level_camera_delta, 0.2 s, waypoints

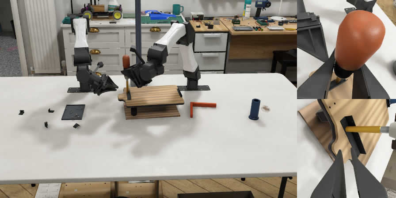R -157 715 1568, 82 57 1, 57 -81 -11, 14. L -110 629 1581, -77 46 45, 48 -5 87, 29. Camera 835, 0 44 90, 100 0 0

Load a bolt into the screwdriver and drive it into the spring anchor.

R533511461485492501491 L501500504496500501490
